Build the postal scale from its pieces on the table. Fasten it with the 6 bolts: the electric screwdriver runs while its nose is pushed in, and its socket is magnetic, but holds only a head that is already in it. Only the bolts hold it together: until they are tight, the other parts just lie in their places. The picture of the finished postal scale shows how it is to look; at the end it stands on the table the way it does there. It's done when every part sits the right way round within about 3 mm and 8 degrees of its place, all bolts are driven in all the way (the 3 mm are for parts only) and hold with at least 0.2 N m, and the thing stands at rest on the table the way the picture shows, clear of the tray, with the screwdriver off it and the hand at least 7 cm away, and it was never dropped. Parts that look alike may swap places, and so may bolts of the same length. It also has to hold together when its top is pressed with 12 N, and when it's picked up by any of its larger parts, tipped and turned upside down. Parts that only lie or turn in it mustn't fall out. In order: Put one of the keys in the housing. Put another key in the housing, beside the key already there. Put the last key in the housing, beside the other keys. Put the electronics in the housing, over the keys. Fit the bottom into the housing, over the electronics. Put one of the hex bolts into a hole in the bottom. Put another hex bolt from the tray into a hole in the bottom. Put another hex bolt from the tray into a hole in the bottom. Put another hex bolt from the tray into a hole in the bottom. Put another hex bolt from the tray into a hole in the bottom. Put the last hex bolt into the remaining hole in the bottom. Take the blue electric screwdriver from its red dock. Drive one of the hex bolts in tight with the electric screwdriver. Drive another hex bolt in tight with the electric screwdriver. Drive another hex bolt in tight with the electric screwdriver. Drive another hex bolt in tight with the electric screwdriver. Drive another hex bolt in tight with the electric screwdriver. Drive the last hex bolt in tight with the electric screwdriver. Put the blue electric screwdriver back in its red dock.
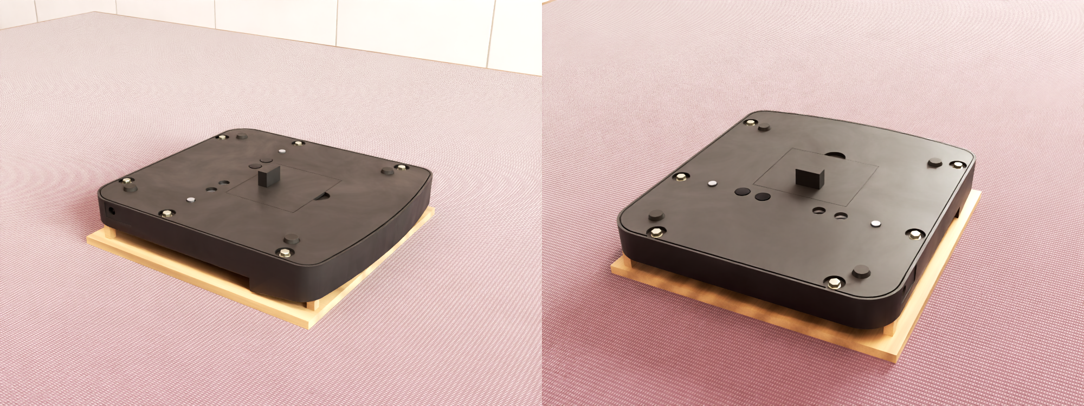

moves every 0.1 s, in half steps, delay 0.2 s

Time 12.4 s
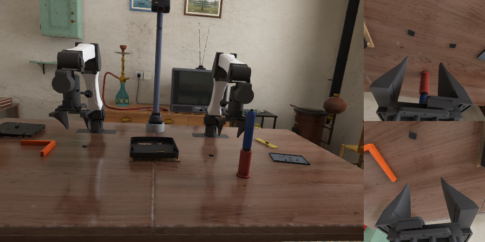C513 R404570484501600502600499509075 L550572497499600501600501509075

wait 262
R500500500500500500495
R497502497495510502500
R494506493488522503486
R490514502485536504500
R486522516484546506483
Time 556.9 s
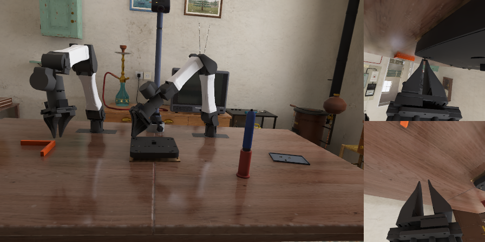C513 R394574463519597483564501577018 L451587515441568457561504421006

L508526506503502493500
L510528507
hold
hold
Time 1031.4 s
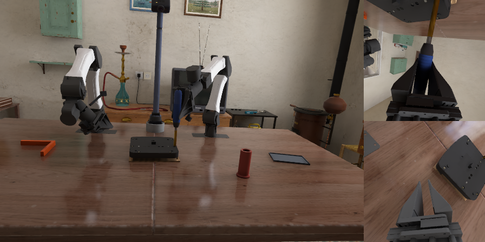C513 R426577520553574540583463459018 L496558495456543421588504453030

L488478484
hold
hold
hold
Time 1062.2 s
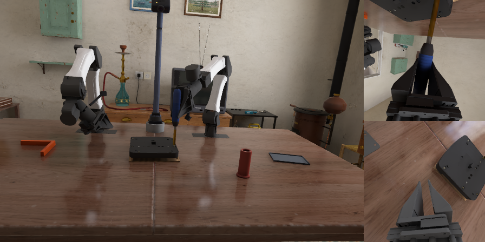C513 R426577520553574540583463459018 L496557495456542421588504453030

L489470486490502509500
L488478488492502508500
L488486493495504507500
L486490496497504507500
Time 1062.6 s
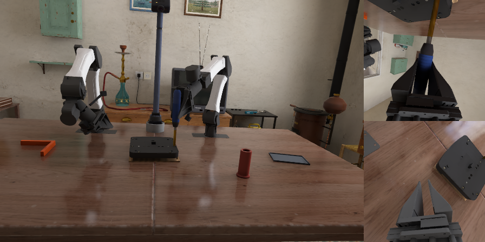C513 R426577520553574540583463459018 L496558495456543421588504453030

L489490500
L493488501
L495484498495500507500
L496478489494498504500
L498476486492496503500
L501478483493496501500
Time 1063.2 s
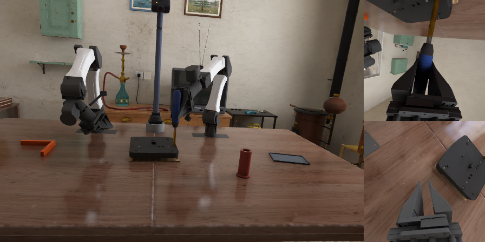C513 R426577520553574540583463459018 L495558495456543421588504452030

L502480481
L502480481493496501500
hold
hold
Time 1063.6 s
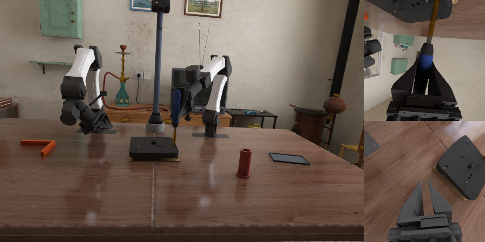C513 R426577520553574540583463459018 L496558495456543421588503453030

L499480482493496501500
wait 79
L495488491495506502500
L487502505497524503500
L479512517501540503500
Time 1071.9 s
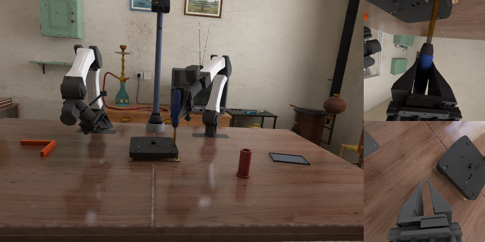C513 R426576520553574540583463459018 L495558495456543421588503453030

L477518527503552503500
L475516533505564504500
L472506534505572504500
L476504535505580504500
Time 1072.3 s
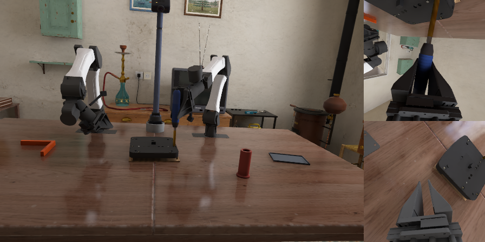C513 R426576520553574540583463459018 L495559496442543430578504438030

L479506539507584505500
L484508541508586506500
L491510540510584507500
L495508537510578507500
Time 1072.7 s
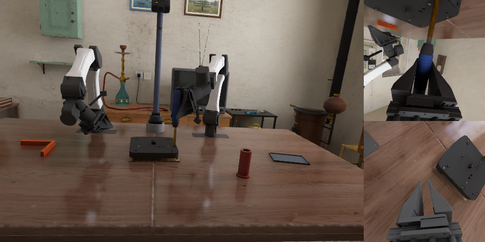C513 R426576520553574540583463459018 L494558497425542449558504419030

L499506532510570507500
L499504526508560506500
L500500520507550505500
L503496499503536503500
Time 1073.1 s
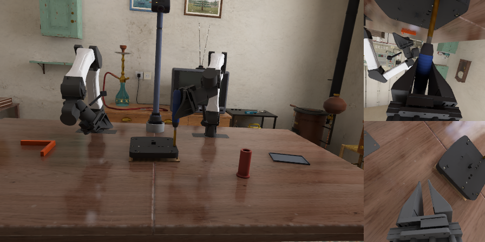C513 R426576520553574540583463459018 L494558498413542476530507405030

L504490471495520502500
L504486462491504500500
L500482470488490501500
L501480468482476501500
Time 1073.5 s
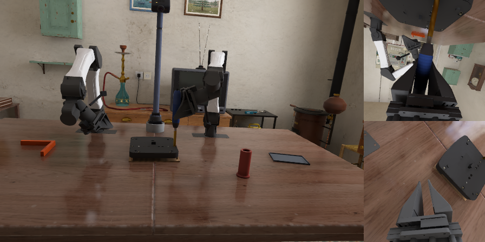C513 R426576520553574540583463459018 L494558497410542488518510402030

L504478462481462498500
L510478458479448497500
L517478453482434496500
L523480453482422496500
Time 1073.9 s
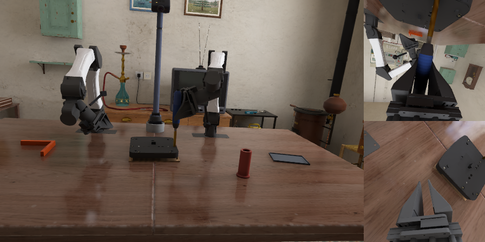C513 R426576520553574540583463459018 L494558496412542479528510404030

L528482456484412497500
L531484459486410498500
L532484466487410499500
L530486472489414500500
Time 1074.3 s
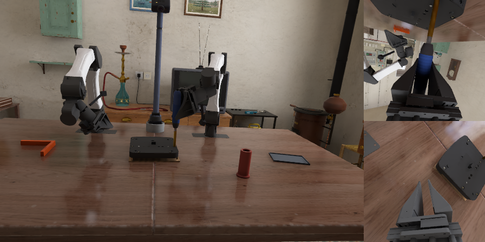C513 R426576520553574540583463459018 L494559495423543453554507416030

L527486479489422500500
L523486484491432500500
L519486487491442500500
L513490490493454501500
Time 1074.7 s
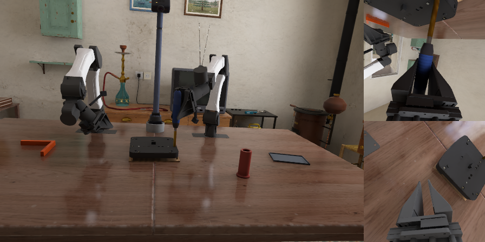C513 R426576520553574540583463459018 L495559495441542431577505437030

L505498493496466500500
L502502496497478501500
hold
hold
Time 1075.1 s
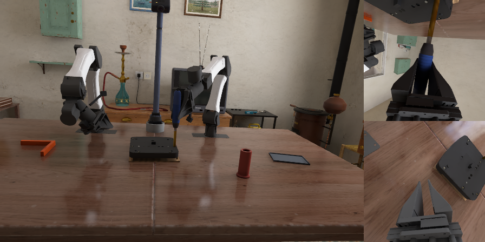C513 R426576520553574540583463459018 L495559495454542422587503450030

hold
hold
hold
hold
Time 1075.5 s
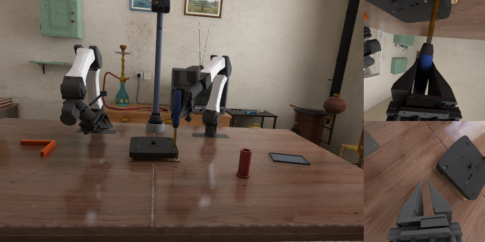C513 R426576520553574540583463459018 L496559495456542421588504453030

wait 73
L501514503503498499500
L505540513511500494500
L513568525520500489500
L521598538531500483500
L529624552540500478500
L535642564548500475500
L538652572552500472500
